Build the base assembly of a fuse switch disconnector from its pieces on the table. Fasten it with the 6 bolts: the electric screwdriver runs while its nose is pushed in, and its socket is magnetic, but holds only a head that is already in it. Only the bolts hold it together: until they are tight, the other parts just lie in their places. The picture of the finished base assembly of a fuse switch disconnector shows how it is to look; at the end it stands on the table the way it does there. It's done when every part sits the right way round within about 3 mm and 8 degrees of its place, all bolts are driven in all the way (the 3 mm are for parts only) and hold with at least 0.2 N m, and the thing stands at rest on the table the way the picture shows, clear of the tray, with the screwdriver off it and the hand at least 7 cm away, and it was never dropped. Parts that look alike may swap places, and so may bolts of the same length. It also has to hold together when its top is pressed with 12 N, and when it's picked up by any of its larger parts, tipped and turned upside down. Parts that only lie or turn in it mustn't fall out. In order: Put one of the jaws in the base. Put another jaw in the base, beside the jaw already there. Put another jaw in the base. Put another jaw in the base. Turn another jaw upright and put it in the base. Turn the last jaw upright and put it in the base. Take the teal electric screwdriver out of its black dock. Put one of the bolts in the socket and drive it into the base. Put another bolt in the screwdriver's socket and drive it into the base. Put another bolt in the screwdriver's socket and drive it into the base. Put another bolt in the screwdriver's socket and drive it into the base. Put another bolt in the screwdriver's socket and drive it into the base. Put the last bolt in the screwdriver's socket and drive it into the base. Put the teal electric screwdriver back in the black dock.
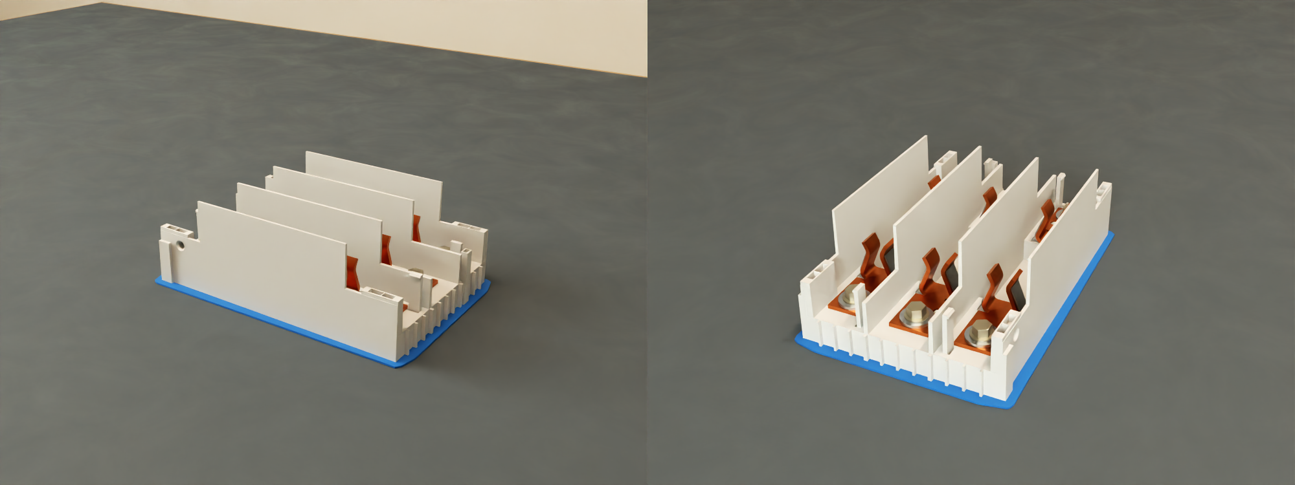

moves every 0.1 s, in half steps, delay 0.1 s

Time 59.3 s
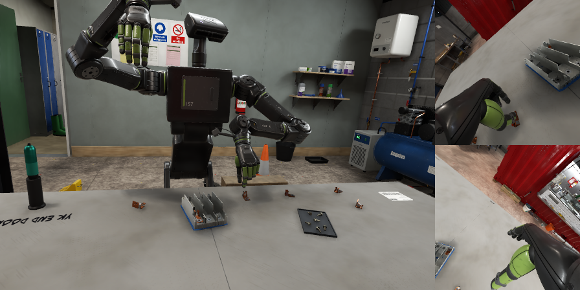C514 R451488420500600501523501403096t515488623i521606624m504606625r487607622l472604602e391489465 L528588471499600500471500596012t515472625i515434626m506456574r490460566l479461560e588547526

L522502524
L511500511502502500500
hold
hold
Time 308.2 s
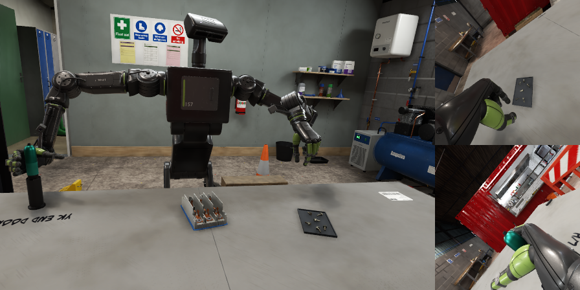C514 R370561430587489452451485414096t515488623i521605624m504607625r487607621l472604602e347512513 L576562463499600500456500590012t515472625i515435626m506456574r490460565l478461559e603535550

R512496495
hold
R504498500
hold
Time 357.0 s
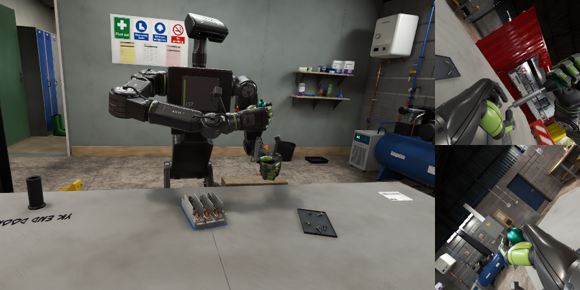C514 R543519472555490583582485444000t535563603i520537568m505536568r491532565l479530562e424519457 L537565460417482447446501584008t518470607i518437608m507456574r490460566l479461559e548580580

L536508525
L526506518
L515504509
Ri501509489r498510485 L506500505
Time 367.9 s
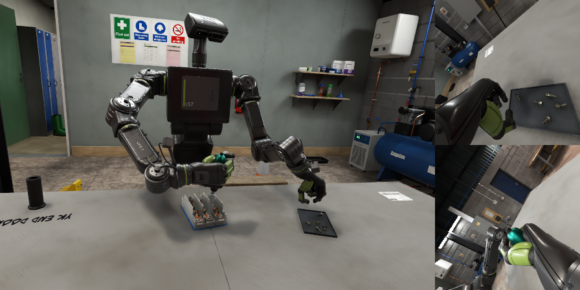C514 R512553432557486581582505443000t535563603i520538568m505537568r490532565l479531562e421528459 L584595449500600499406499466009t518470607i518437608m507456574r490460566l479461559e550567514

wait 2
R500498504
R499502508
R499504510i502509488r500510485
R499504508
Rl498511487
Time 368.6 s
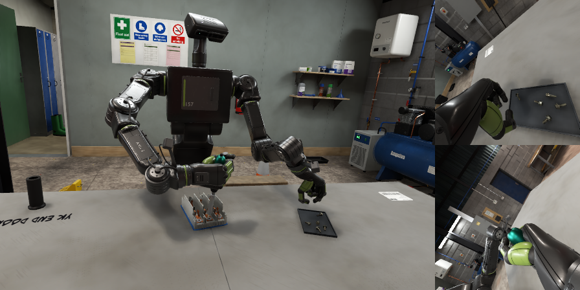C514 R512554433557486581582505443000t535563603i520538568m505537568r491532565l479530562e421529459 L584595449500600499406499466009t518470607i518437608m507456574r490460566l479461559e550567514

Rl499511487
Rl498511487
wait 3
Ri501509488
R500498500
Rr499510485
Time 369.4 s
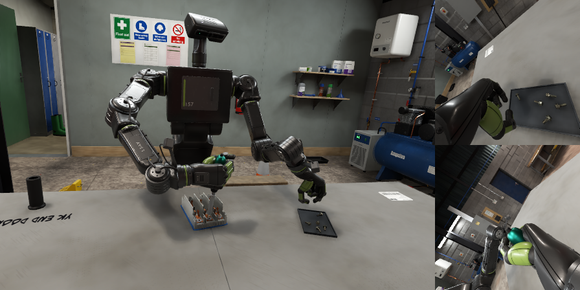C514 R512554433557486581582505443000t535563603i520538568m505537568r491532565l479530562e421529459 L584595449500600499406499466009t518470607i518437608m507456574r490460566l479461559e550567514

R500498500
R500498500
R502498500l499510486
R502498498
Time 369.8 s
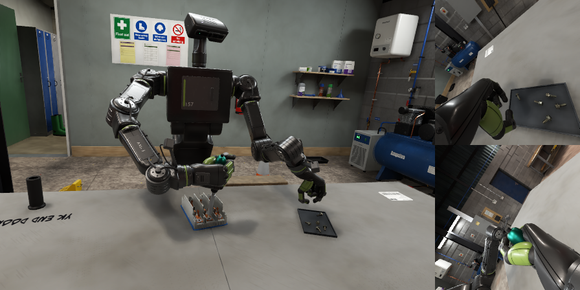C514 R512554432557486581582505443000t535563603i520537568m505537568r491532565l478531563e422529460 L584595449500600499406499466009t518470607i518437608m507456574r490460566l479461559e550567514

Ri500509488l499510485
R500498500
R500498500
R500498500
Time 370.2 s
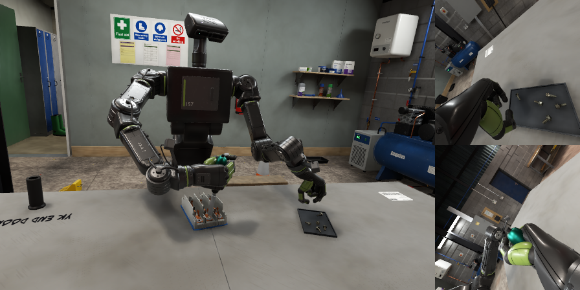C514 R513555432557486581582505443000t535563603i520537568m505537568r491532565l479531563e423529460 L584595449500600499406499466009t518470607i518437608m507456574r490460566l479461559e550567514

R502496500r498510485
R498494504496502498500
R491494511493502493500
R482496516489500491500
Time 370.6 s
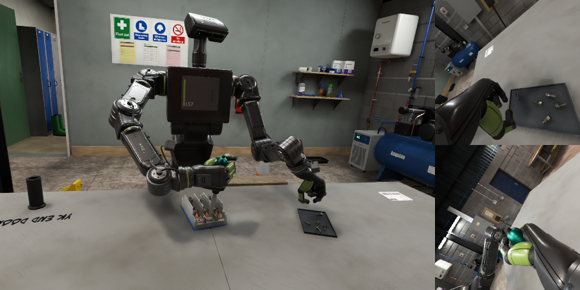C514 R513555432558486581582504442000t535563603i520537568m505537568r490532565l478531563e422530460 L584595449500600499406499466009t518470607i518437608m507456574r490460566l479461559e550567514

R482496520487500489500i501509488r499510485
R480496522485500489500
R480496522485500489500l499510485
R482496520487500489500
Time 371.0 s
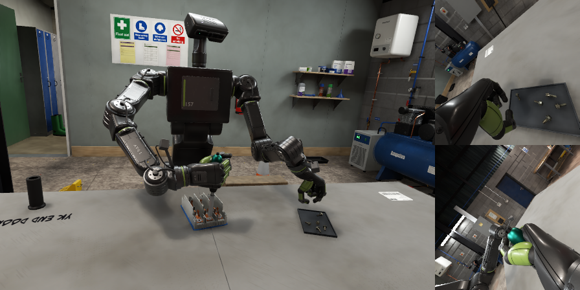C514 R509555435557488581581493442000t535563603i520537568m505536568r490532565l478531563e418531460 L584595449500600499406499466009t518470607i518437608m507456574r490460566l479461559e550567514

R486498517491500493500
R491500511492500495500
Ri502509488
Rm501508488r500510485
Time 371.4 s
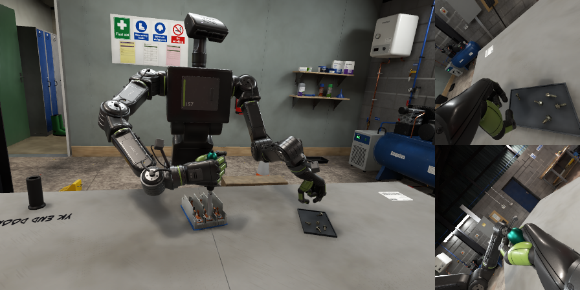C514 R506555438557490582580485443000t535563603i520538568m505537568r490532565l479530562e414532461 L584595449500600499406499466009t518470607i518437608m507456574r490460566l479461559e550567514

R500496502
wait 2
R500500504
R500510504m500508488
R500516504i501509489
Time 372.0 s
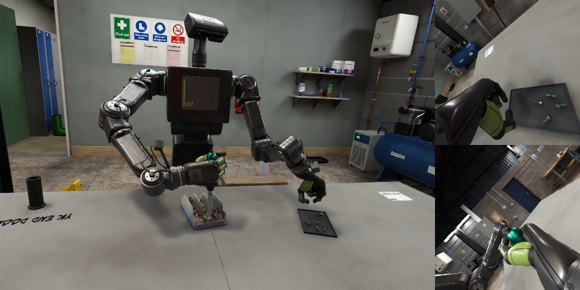C514 R506555438557490582580484443000t535563603i520537568m506537568r491532565l479530562e414532461 L584595449500600499406499466009t518470607i518437608m507456574r490460566l479461559e550567514

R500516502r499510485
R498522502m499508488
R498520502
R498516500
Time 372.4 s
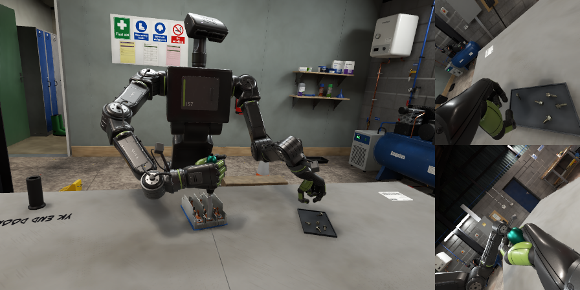C514 R506558439556491582580484443000t535563603i520538568m506537568r491532565l479530562e416534462 L584595450500600499406499466009t518470607i518437608m507456574r490460566l479461559e550567514

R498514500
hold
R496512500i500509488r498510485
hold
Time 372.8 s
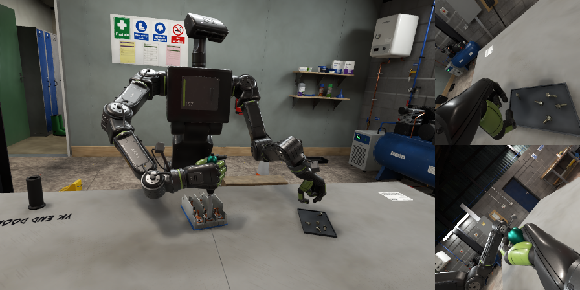C514 R507558439557492582581484443000t535563603i520538568m505537568r491532565l479530562e416534462 L584595449500600499406499466009t518470607i518437608m507456574r490460566l479461559e550567513

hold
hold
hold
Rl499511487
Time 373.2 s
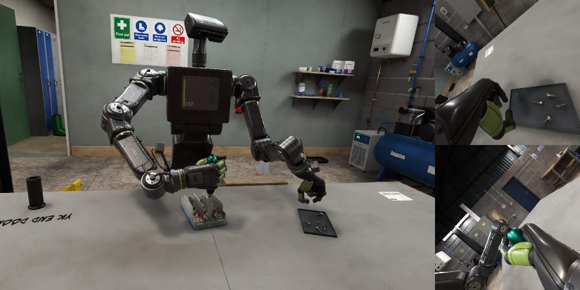C514 R506558439557492582581484443000t535563603i520538568m505537568r491532565l479530562e416534462 L584595449500600499406499466009t518470607i518437608m507456574r490460566l479461559e550567513

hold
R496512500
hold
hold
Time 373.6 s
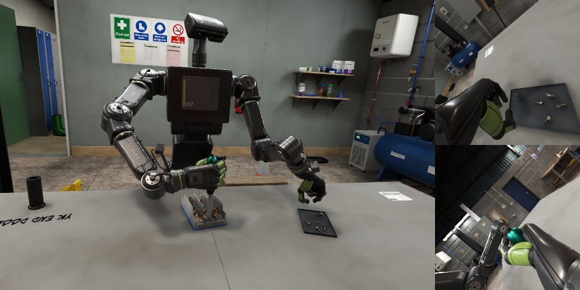C514 R506558439557491582581484443000t535563603i520538568m505537568r491532565l479530562e416534462 L584595449500600499406499466009t518470607i518437608m507456574r490460566l479461559e550567513

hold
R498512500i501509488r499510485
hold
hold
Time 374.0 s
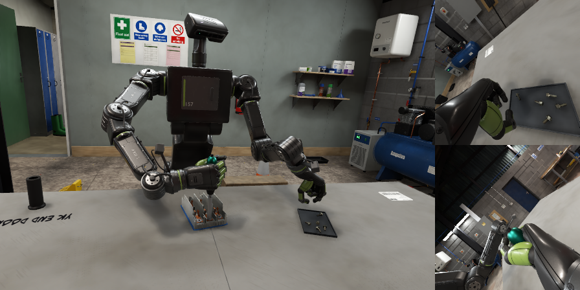C514 R506559439557491582581484443000t535563603i520538568m505537568r491532565l479530562e416534462 L584595449500600499406499466009t518470607i518437608m507456574r490460566l479461559e550567513

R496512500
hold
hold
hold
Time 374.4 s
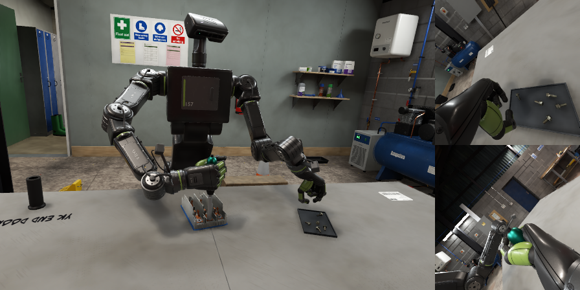C514 R506559439557491582581485443000t535563603i520538568m505537568r491532565l479530562e416534462 L584595449500600499406499466009t518470607i518437608m507456574r490460566l479461559e550567513

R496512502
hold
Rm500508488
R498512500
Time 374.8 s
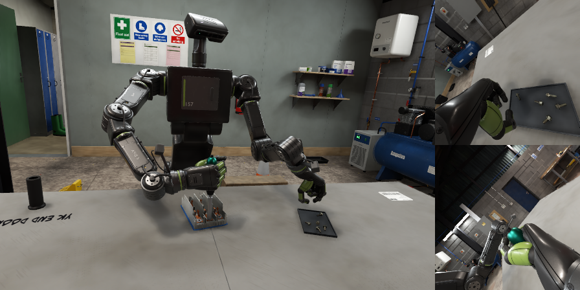C514 R506559439557491582581484443000t535563603i520538568m505537568r491532565l479530562e416534462 L584595449500600499406499466009t518470607i518437608m507456574r490460566l479461559e550567513

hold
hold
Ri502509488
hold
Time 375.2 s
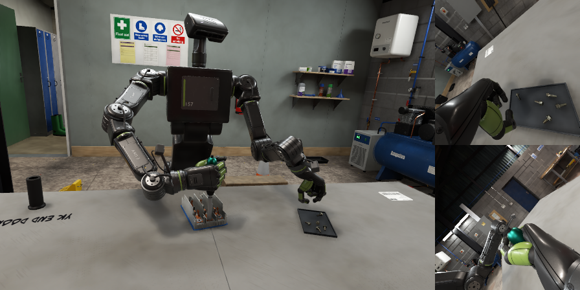C514 R506559439557492582581485443000t535563603i520538568m505537568r491532565l479530562e416534462 L584595449500600499406499466009t518470607i518437608m507456574r490460566l479461559e550567513

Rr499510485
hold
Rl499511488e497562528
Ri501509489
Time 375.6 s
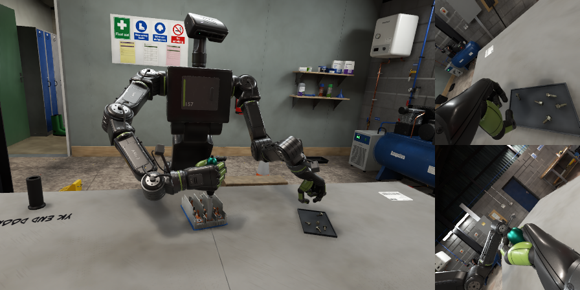C514 R506559439557492582581485443000t535563603i521537568m506536568r491532565l479530562e416534462 L584595449500600499406499466009t518470607i518437608m507456574r490460566l479461559e550567513

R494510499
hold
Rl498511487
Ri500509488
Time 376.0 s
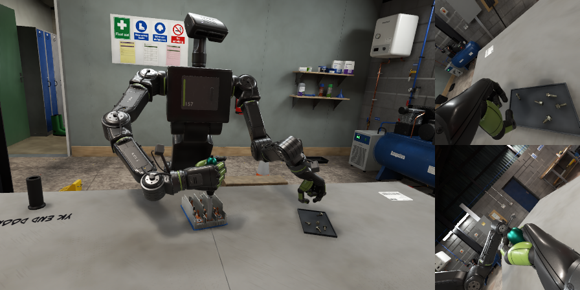C514 R506559439557492582581484443000t535563603i520538568m506536568r491532565l479530562e415541465 L584595449500600499406499466009t518470607i518437608m507456574r490460566l479461559e550567513

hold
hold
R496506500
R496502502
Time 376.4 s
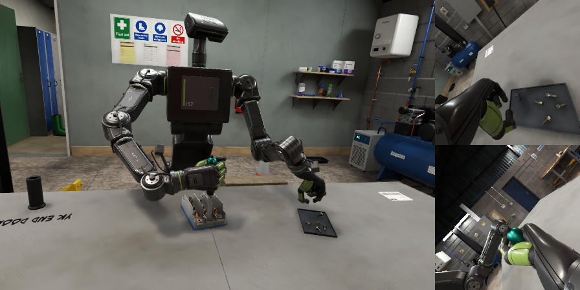C514 R506559439557492582581484443000t535563603i520538568m506536568r491532565l479530562e414541465 L584595449500600499406499466009t518470607i518437608m507456574r490460566l479461559e550567513

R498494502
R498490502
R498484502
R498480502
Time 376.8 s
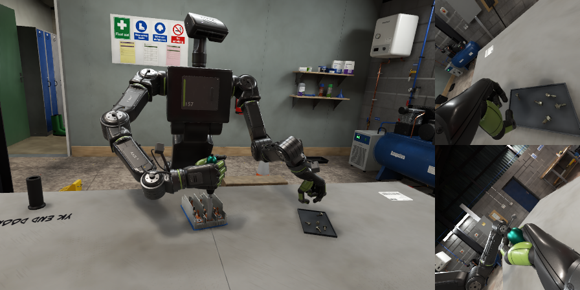C514 R506558439557491582581485443000t535563603i520538568m505536568r491532564l478530562e413540465 L584595449500600499406499466009t518470607i518437608m507456574r490460566l479461559e550567514

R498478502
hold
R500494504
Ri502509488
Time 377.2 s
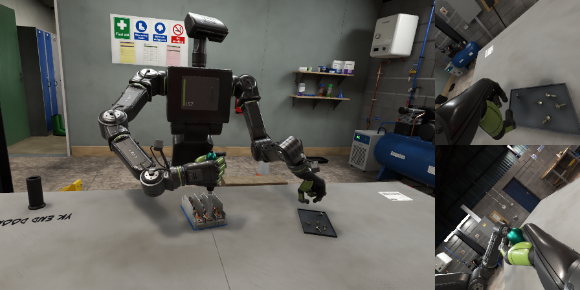C514 R506555439556490582580484443000t535563603i520538568m505537568r491532564l478531562e412540465 L584595449500600499406499466009t518470607i518437608m507456574r490460566l479461559e550567514

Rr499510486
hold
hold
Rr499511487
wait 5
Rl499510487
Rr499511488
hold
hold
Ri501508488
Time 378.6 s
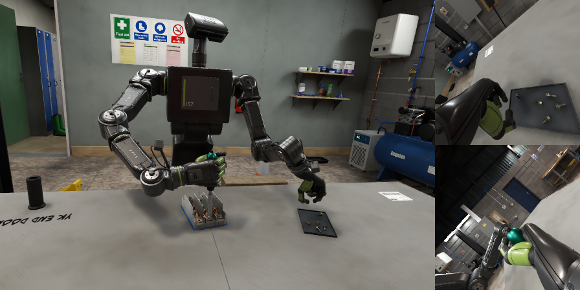C514 R506555439556490582580484443000t535563603i520538568m505537568r491532564l478531562e412540465 L584595449500600499406499466009t518470607i518437608m507456574r490460566l479461559e550567514

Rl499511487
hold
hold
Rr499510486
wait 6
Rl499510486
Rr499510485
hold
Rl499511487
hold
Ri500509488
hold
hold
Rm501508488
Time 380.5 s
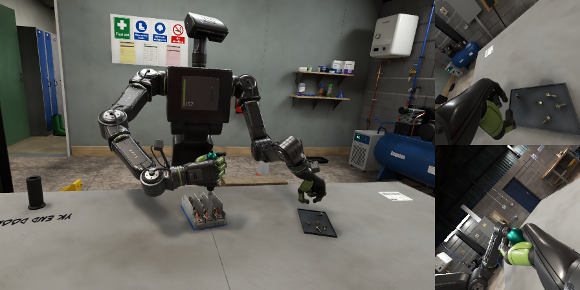C514 R506555439556490582580484443000t535563603i520538568m506537568r491533565l479530561e412540465 L584595449500600499406499466009t518470607i518437608m507456574r490460566l479461559e550567514

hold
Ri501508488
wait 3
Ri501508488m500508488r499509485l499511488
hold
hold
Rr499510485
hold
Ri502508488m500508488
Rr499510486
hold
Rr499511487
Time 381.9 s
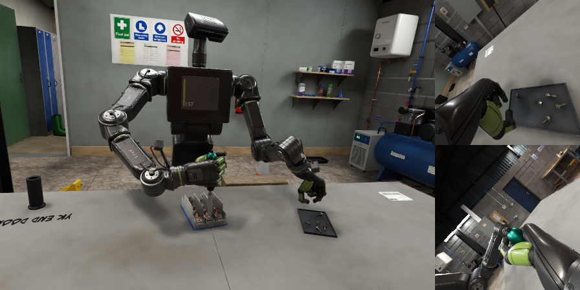C514 R506555439556490582580484443000t535563603i520538568m506537568r491532564l478530562e412540465 L584595449500600499406499466009t518470607i518437608m507456574r490460566l479461559e550567514

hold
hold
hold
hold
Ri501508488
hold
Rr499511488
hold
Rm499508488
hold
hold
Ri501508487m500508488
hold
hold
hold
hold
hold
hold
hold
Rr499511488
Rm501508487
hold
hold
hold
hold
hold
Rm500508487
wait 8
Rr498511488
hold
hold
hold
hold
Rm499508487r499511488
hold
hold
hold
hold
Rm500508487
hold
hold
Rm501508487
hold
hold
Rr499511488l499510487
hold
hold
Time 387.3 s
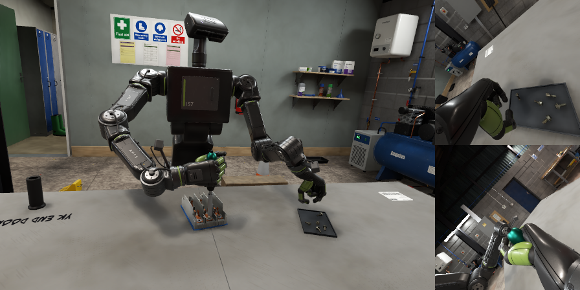C514 R506555439556490582580484443000t535563603i520538568m506537568r491532564l478531562e412540465 L584595449500600499406499466009t518470607i518437608m507456574r490460566l479461559e550567514

Rm500507486
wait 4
L500498498500506500500
Rm500508487 L501498492500514498500
L504498482500526498500
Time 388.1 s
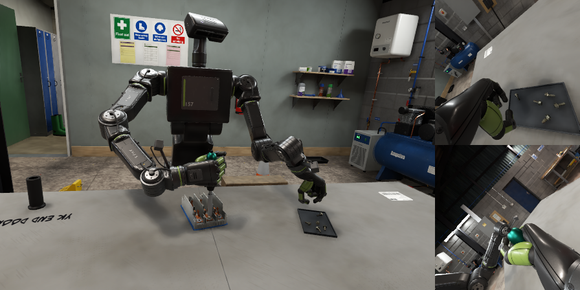C514 R506555439556490582580484443000t535563603i520538568m506536568r491533565l478530562e412540465 L584595448500600499405500469009t518470607i518437608m507456574r490460566l479461559e550567514

L504498474500538500500
L507498467500548502500
R500496502 L507498463498554500500
Rr499510487 L507498465498554500500
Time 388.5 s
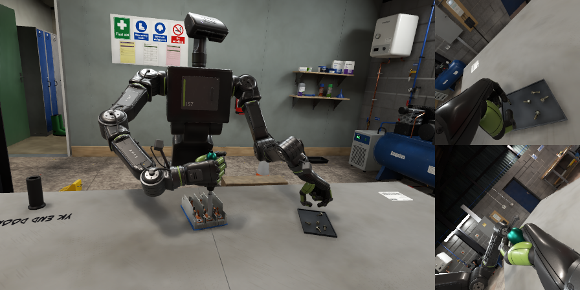C514 R506555439556490582580484443000t535563603i520538568m506537568r491533565l478530561e412540465 L586595442500600500400500498009t518470607i518437608m507456574r490460566l479461559e553567515

L505498468498548500500
Rr499510486 L504496476498536500500
Rl499511487 L503496486500524500500
Ri500508487 L503496494500514500500
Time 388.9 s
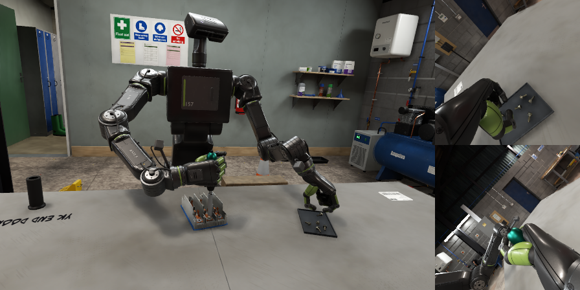C514 R506555439556491582580484443000t535563603i520538568m506537568r491533565l478530561e412539465 L587595435500600499405500530009t518470607i518437608m507456574r490460566l479461559e557566517

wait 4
Rl500511487
Ri501508488
Rr500510485
Rm500508488l499511487
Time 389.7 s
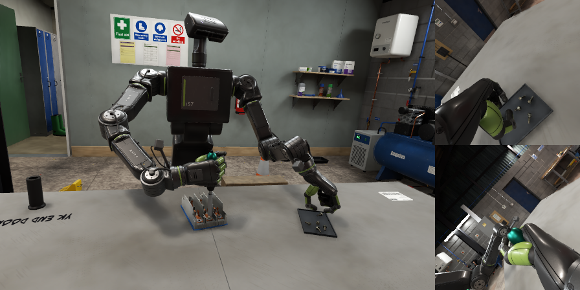C514 R506555439556490582580484443000t535563603i520538568m505537568r491533565l479530561e412539465 L587595434500600499406500534009t518470607i518437608m507456574r490460566l479461559e558566518

hold
hold
Rl499511488
Ri502508488
Rr499511487
hold
hold
Rr498511488
hold
Rl498510487
hold
Ri501508488
hold
Rl499511488
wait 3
